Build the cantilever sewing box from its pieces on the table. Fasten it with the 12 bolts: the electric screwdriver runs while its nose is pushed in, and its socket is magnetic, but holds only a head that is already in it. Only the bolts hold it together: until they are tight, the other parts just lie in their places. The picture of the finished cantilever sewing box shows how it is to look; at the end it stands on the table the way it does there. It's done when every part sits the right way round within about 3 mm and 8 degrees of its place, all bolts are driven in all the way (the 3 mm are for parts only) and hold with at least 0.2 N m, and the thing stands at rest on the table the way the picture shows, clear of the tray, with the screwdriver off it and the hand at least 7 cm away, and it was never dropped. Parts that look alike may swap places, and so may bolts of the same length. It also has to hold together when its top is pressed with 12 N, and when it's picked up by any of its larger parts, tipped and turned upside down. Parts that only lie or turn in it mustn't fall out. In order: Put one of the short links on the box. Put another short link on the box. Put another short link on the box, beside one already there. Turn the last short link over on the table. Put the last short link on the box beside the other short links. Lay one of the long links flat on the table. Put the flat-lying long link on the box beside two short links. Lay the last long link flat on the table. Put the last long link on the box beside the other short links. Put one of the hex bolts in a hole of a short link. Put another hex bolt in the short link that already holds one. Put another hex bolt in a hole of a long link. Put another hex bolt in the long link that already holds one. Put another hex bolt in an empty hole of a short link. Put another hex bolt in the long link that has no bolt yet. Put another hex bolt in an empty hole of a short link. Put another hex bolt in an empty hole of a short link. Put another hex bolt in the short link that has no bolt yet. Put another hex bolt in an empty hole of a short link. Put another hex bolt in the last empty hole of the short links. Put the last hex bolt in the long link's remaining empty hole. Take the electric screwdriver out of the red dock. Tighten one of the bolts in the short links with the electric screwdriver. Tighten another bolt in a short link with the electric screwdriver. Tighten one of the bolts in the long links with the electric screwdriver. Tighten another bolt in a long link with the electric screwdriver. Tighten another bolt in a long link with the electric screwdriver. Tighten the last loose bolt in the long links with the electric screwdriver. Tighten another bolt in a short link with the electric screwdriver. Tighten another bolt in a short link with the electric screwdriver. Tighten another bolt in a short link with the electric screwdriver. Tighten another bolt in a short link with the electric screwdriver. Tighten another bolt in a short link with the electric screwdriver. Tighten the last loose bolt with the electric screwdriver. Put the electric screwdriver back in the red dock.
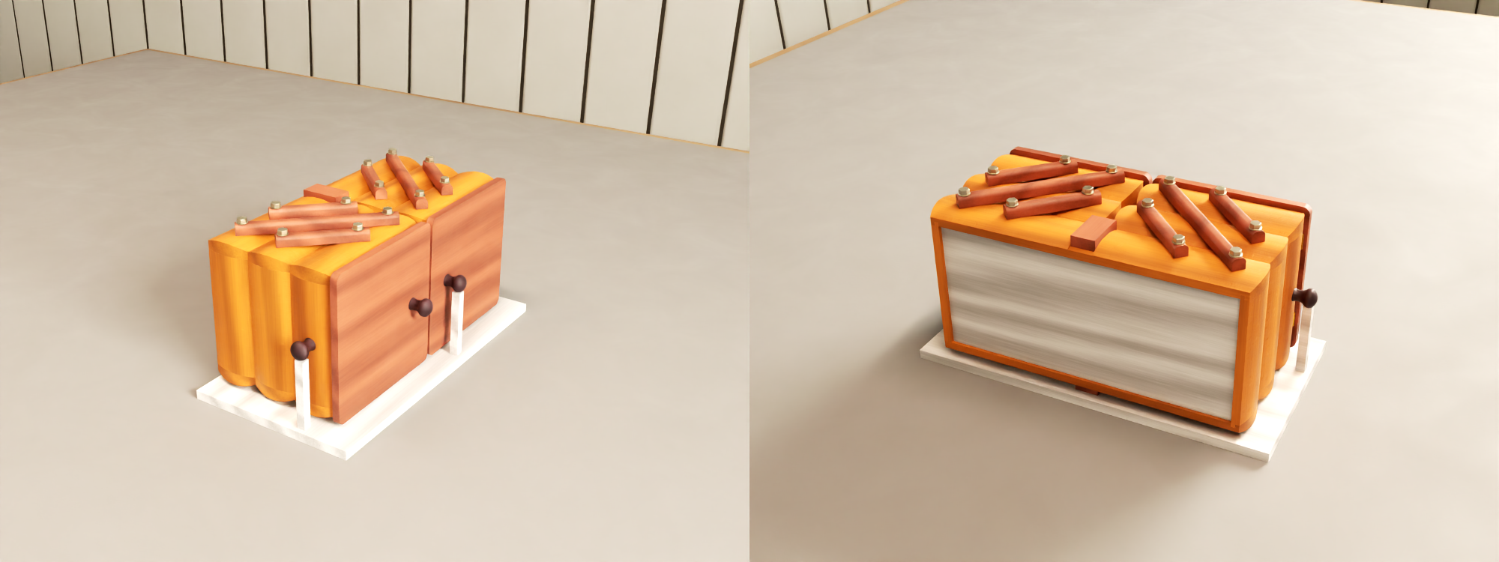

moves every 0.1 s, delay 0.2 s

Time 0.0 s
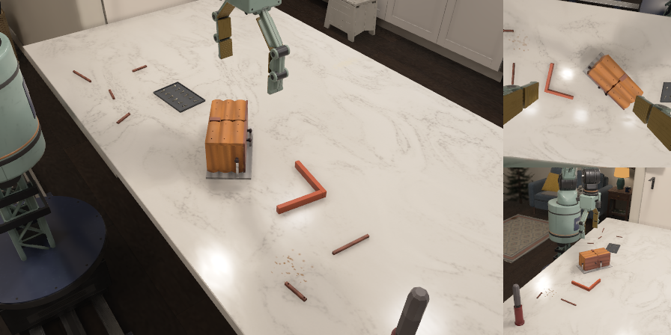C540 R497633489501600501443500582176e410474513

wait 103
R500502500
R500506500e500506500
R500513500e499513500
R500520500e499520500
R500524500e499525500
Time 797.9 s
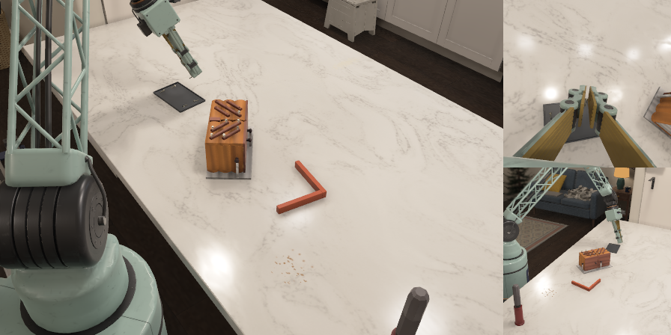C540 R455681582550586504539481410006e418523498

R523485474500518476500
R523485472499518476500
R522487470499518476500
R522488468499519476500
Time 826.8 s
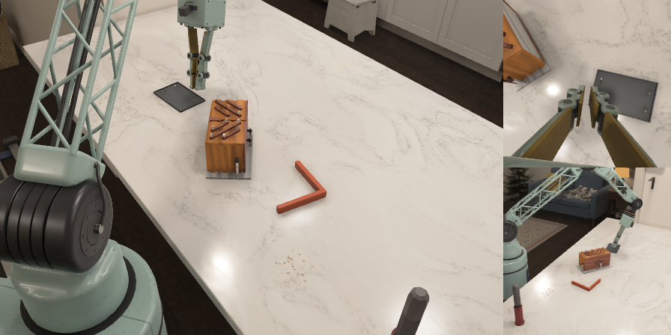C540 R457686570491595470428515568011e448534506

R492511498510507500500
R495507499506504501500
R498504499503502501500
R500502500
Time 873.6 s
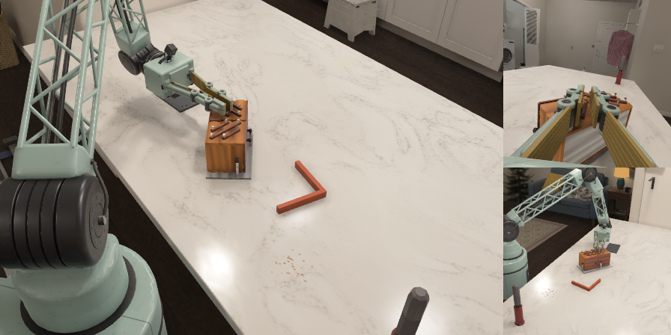C540 R478673519575507434434500425014e418560525

R496489505500497503500
R493487509500495505500
R490487515499492509500
R486487520499490512500
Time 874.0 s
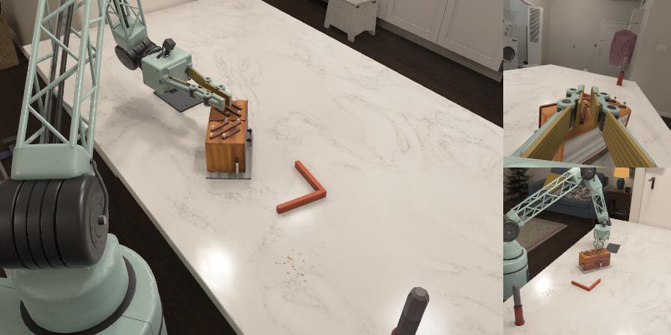C540 R477669520577509437436498423014e417556523

R482488526499487516500
R479491530500484519500
R477493532500482520500
R476497533500482521503
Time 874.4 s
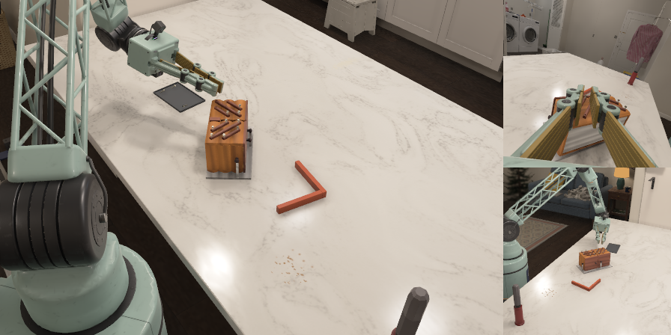C540 R471664530583523449451486414014e410545515

R477502534500482522503
R477504534500482522503
R476507534500481522495
R476509534500481522494
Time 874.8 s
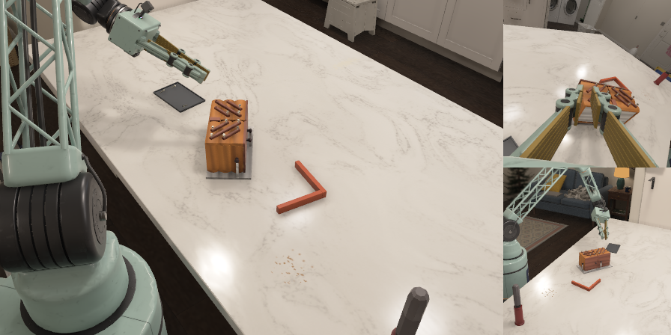C540 R459663546582550473485473405017e403526499

R476512533500481523500
R476514534501482523500
R476517534501482523500
R477519534501481524500
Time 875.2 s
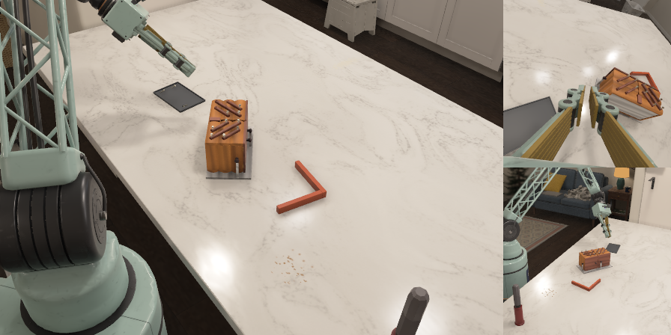C540 R449668559568572491519471406011e405518491

R478523533500481524500
R477525532501482524500
R477529532501483523500
R479530530501483522500
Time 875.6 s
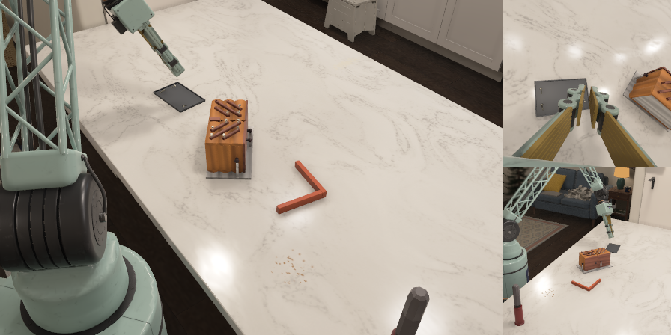C540 R440675572547588503546478414011e410515489

R482529527501485520500
R486527522501488517500
R490522517502492513500
R493518511501494510500
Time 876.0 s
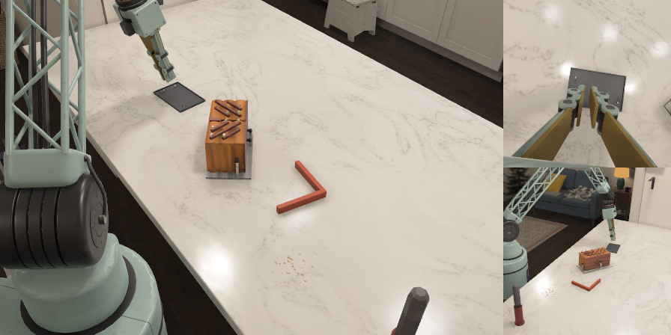C540 R431687584522597509568492427011e417519494

R496511505
R499507501
R500504499501500502500
hold
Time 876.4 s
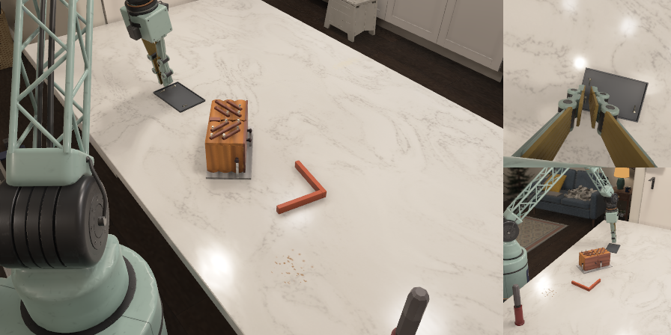C540 R428693588511599511574499432011e421524498

R500501500
hold
hold
hold
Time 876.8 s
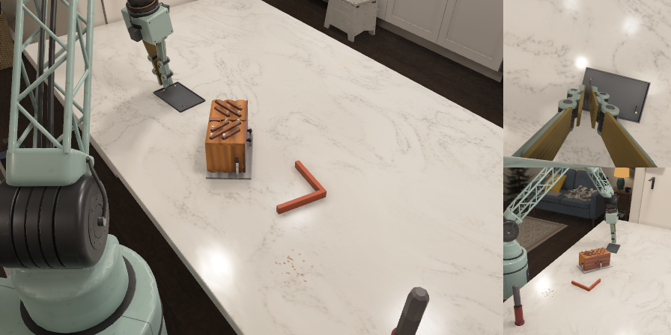C540 R428694588510599511574500432011e422524499

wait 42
R500501500
R500502500
R500505501500499500500
R500507501
R500507501
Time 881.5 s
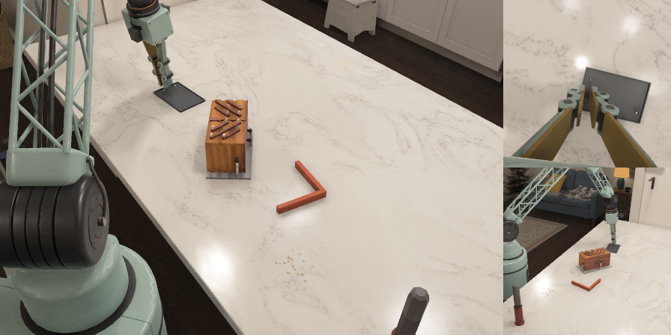C540 R429695588510599511574500433011e422524499

R500504500
R500502500
R501501499
R502501499
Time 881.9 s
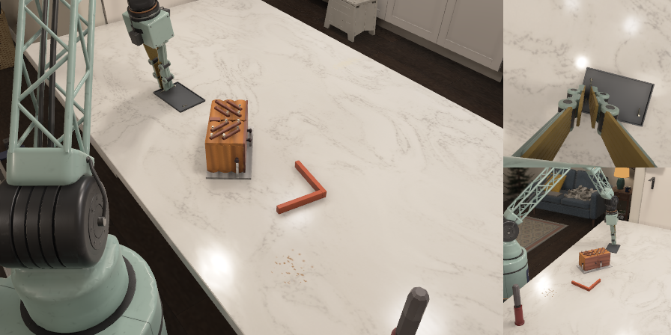C540 R429697588510599511574500433011e422526500

R503500498
R503500497
R503500497
R503500498
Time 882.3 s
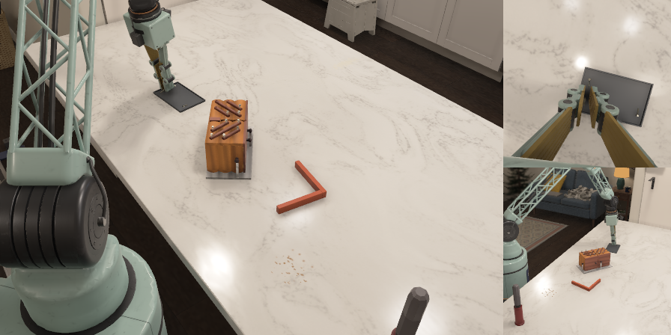C540 R429697587510599511574500433011e423525500

R503500498
R502500499500501500500
R501500499500502500500
R500500500500506500500
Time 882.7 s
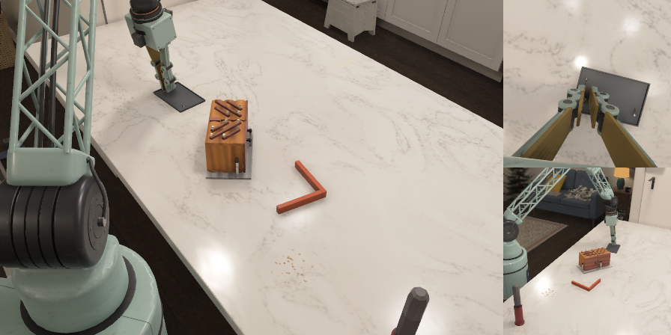C540 R431697586510599512574501433011e424525500

R500499500500510500500
R500499500500514500500
R500499499500516500500
R500500499500514499500
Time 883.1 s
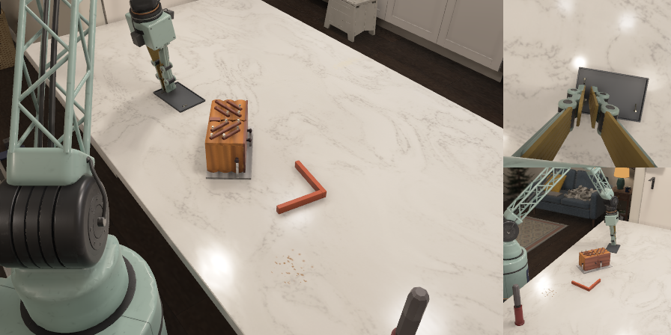C540 R431697586511599511566501425011e423525500

R500500500500510499500
R500500500500505500500
hold
hold
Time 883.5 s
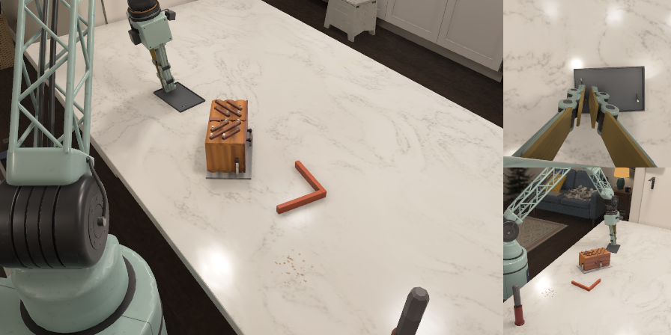C540 R431697586513599508551501414011e422526501

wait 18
R500501500
R500502500
R500503500
R499503499
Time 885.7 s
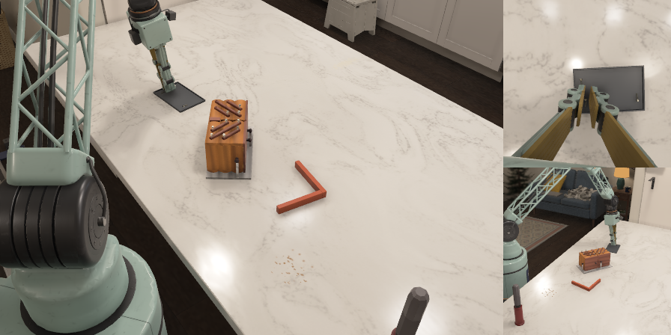C540 R431697586512599508551501414011e422526501

R499503500
R500502500
hold
R500501500
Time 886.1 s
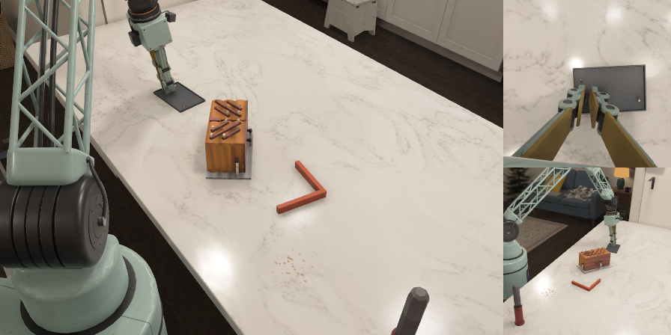C540 R431698586512599508551501414011e422526501

R500501500500500500497
hold
hold
R500501500500500500497
hold
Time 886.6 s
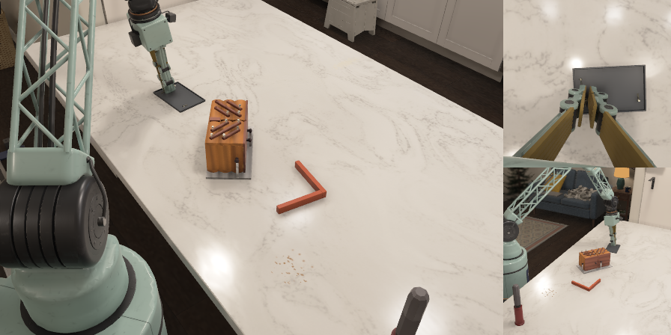C540 R431698586512599508551501414007e422527501

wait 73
R500499500
R500497500
R502493498499501499500
R504490496497503499500
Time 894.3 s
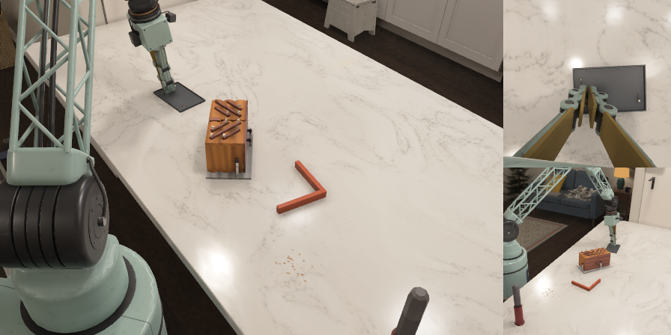C540 R431698586512599508551501414006e422527501

R507487492496506497500
R511486488495508496500
R515484483494511493500
R520485480493514491500
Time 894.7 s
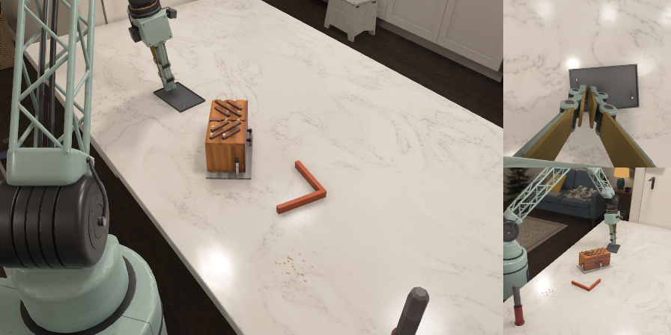C540 R433694584515599504546496411006e422524499

R522485477492517488500
R524486475491518486500
R523487474491518484500
R524488474491517482500
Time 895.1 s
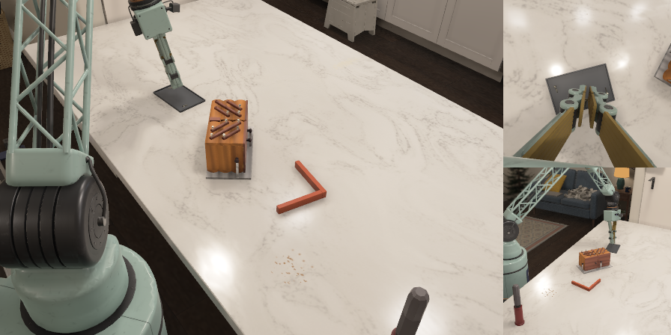C540 R441687575527596490525484405006e421524499

R524488474491517480500
R524487474492517479500
R523487474492516478500
R523487475493515476500
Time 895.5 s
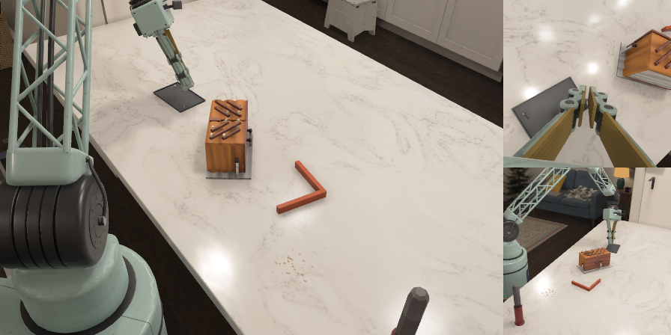C540 R451682564543586472495471404006e419529503

R522488477493514475500
R522489476493513474500
R522489476494512474500
R522488476494510473500
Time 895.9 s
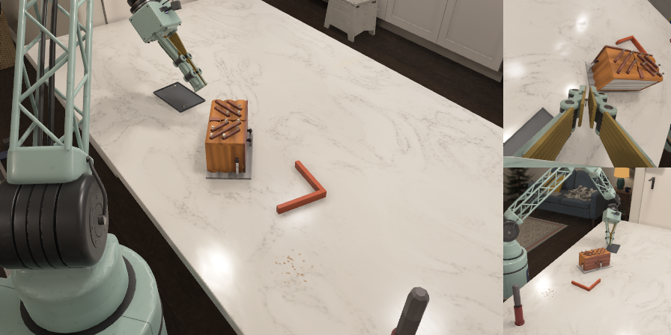C540 R460677555557570457468470410006e417534508

R522487477494509472500
R520488478494508472500
R518490479494507473500
R516493482494505475500
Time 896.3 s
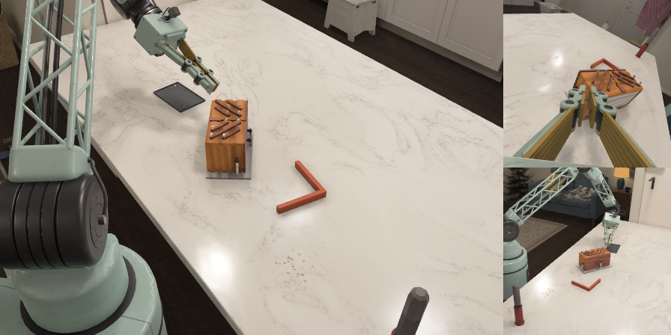C540 R469672545569544443446481418006e416545516

R514496485494503479500
R510499488495502484500
R506502492496501489500
R504503496498501494500
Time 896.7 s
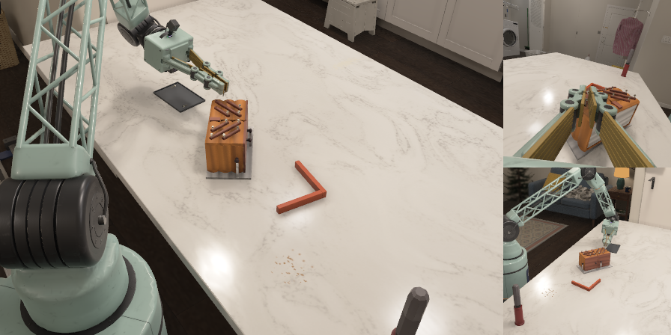C540 R477669536575514435435498424006e418560525

R502503498499500497500
R501502499
hold
hold
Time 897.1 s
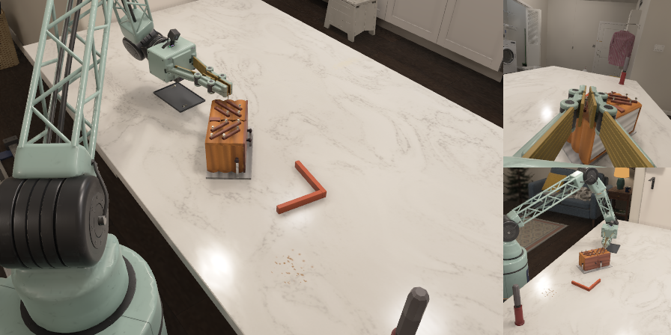C540 R479670534575507434434501425006e419564527

hold
R500501500
hold
hold
hold
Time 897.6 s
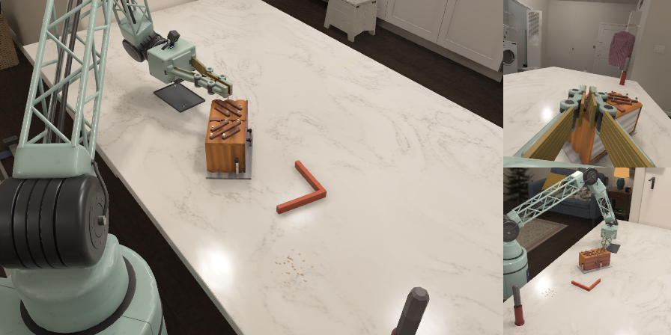C540 R479670534575507434434501425006e418565527

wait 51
R500500500500500499500
R500500500501500498500
hold
R500500499500500499500
hold
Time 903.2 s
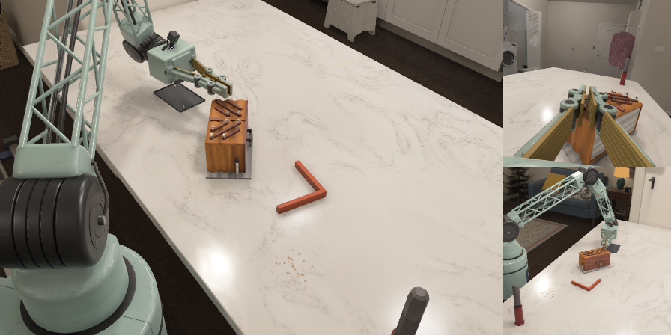C540 R479670534575506435434503425006e418565527

hold
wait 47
R500500500501500500500
R500500500502500500500
R500500500502500501500
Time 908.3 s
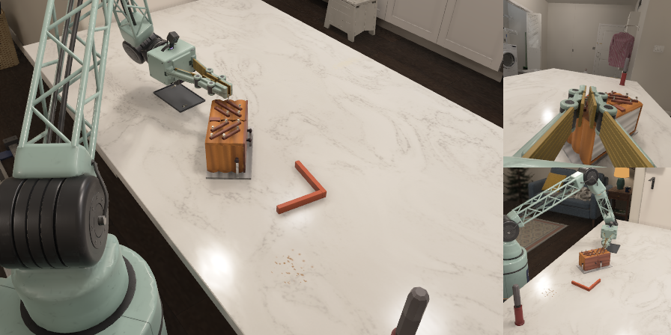C540 R479671534575505434434503425006e418565527

hold
hold
hold
hold
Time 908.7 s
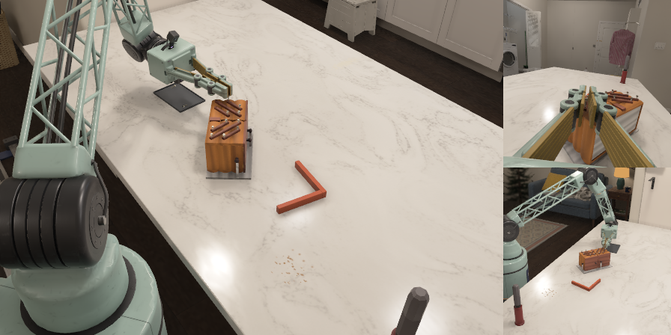C540 R479671534575508435434504425006e418564527

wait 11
R500501500
R500502500
R500502500
R500502500
hold
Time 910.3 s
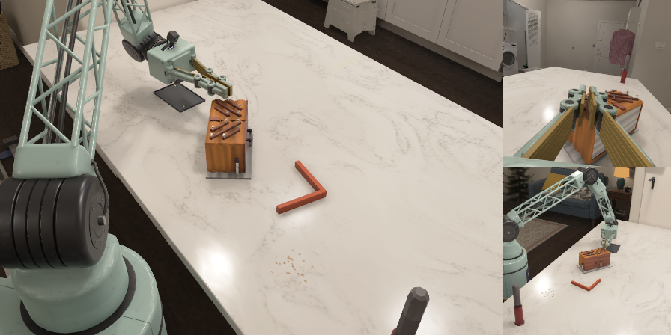C540 R479671534575508435434504425006e418564527

R500501500
hold
hold
hold
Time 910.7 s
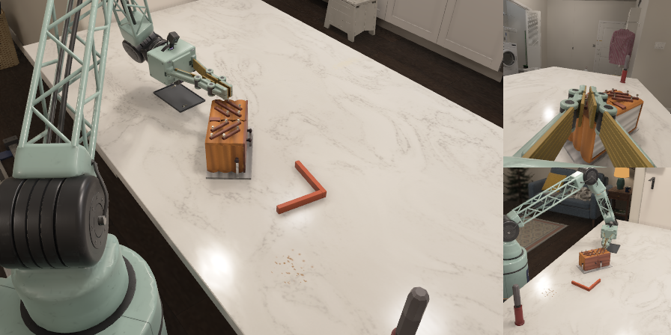C540 R479672534575508435434504425006e418565527

hold
hold
hold
hold
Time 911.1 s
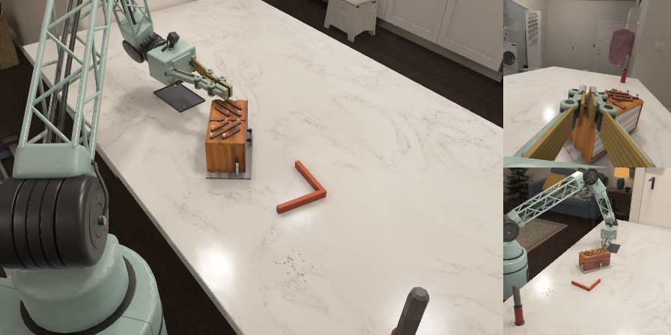C540 R479672534575508435434504425006e418565527

hold
hold
hold
hold
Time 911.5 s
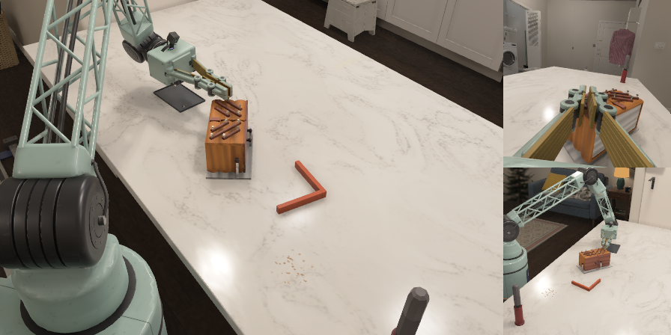C540 R479672534575508435434504425006e418565527

hold
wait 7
R500501500
hold
R500502500
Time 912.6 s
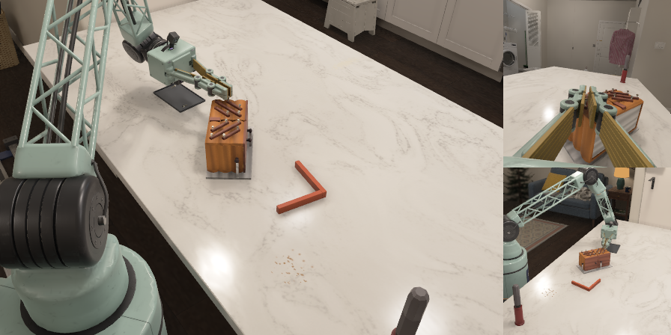C540 R479672534575508435434504425006e418565527

R500502500
R500502500
R500502500
R500502500
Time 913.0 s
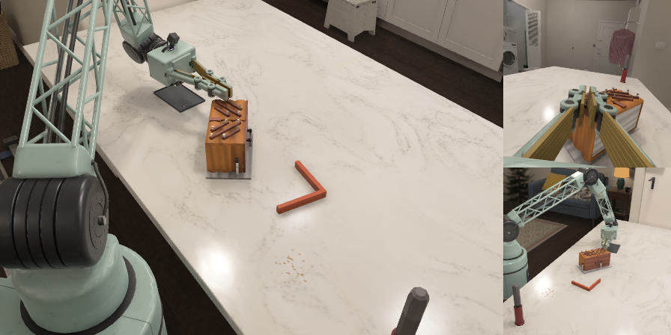C540 R479672534575508435434504425006e418565527

R500502500
hold
R500501500
hold
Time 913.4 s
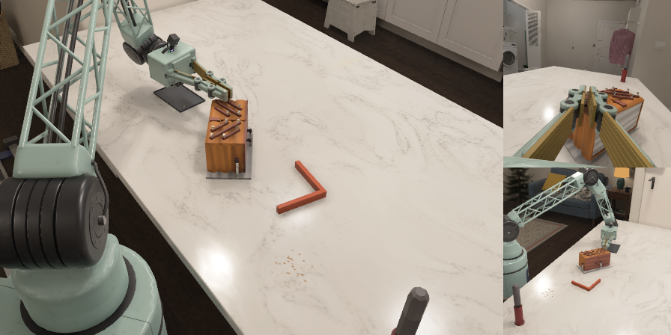C540 R479673534575507435434504425006e418566528

hold
hold
hold
hold
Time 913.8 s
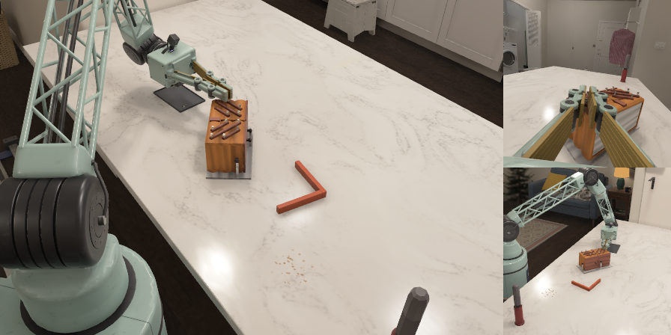C540 R479673534575507435434504425006e418566528

hold
hold
hold
hold
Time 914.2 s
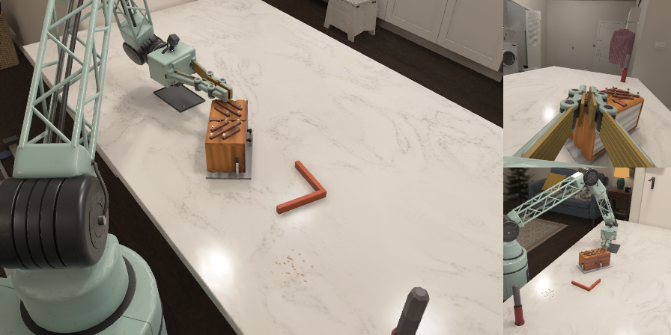C540 R479673534575507435434504425006e418566528

hold
hold
hold
hold
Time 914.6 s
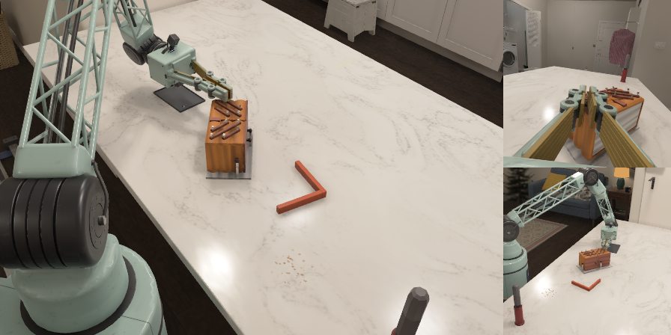C540 R479673534575507435434504425006e418566528

hold
hold
R500501500500500500508
hold
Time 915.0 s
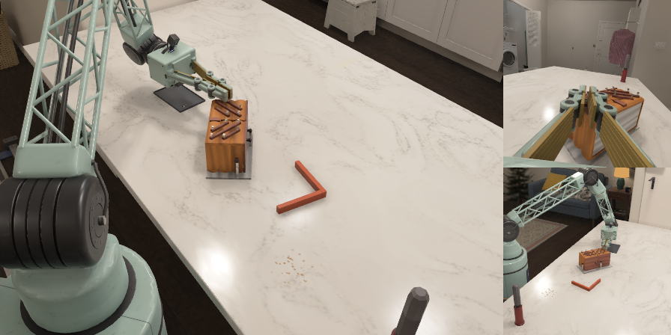C540 R479673534575507435434504425006e418566528

hold
hold
hold
hold
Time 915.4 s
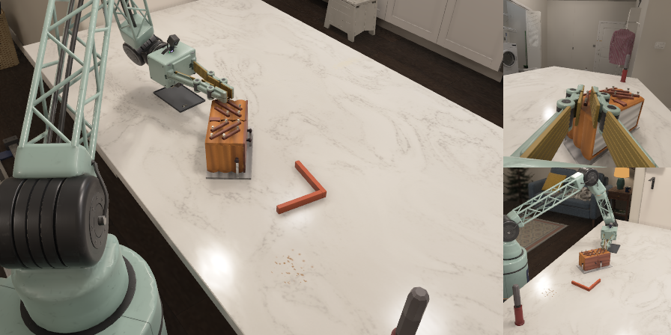C540 R479673534575507435434504425014e418567528

hold
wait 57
R500499500
hold
R500498500
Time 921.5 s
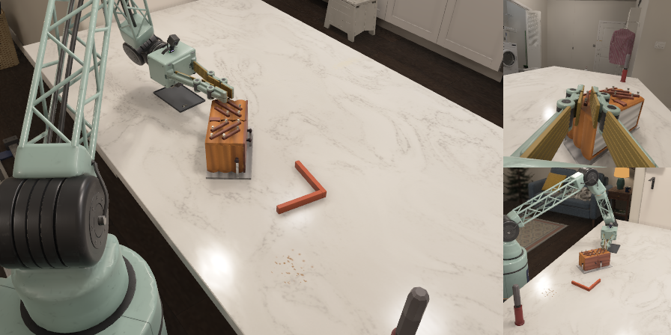C540 R479673534575507435434504425014e418566528

R500497500
R500494500
R499493500501501500500
R497492502503503500500
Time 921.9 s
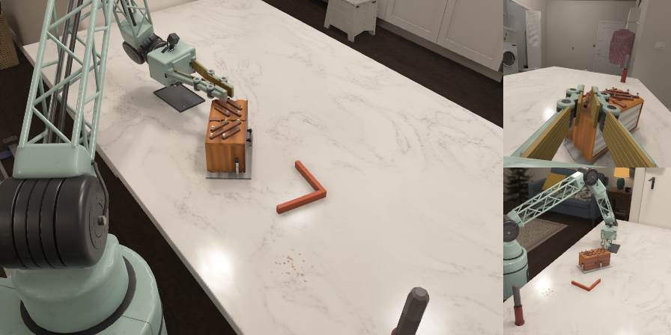C540 R479672534575507435434504425014e418565527

R496492504505505500500
R493494506508509501500
R491496507512512501503
R488498510515515500503
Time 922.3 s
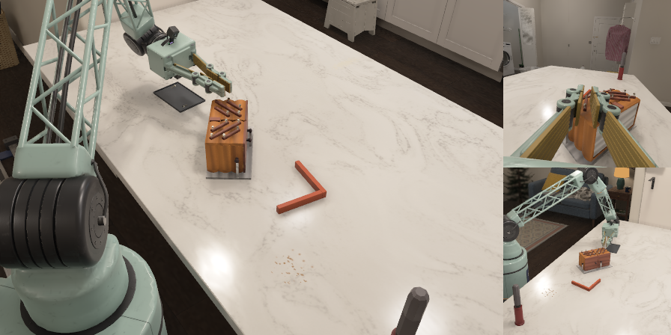C540 R477669536570513430429509430014e420562526

R485501511517517500503
R484505513518519501495
R484506512519519501494
R484508513520520502500
